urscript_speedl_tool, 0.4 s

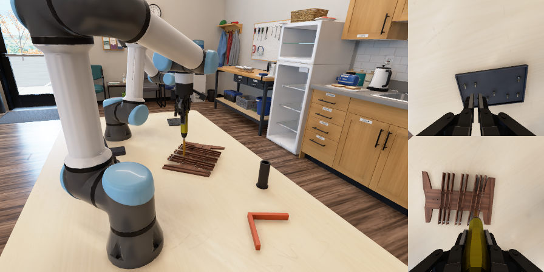R -76 294 944, 0 100 -1, -22 -1 -98, 29. L -188 460 1587, -17 98 -3, 11 -1 -99, 6. Camera 521, 1 37 93, 100 -3 0

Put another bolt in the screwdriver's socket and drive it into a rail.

speedl(in_tool([0.000, 0.000, 0.000, 0.00, 0.00, 0.00]), a=5) # right
rq_move(199) # right
speedl(in_tool([-0.002, 0.000, 0.030, 0.00, 0.00, -0.01]), a=5) # left
rq_move(231) # left
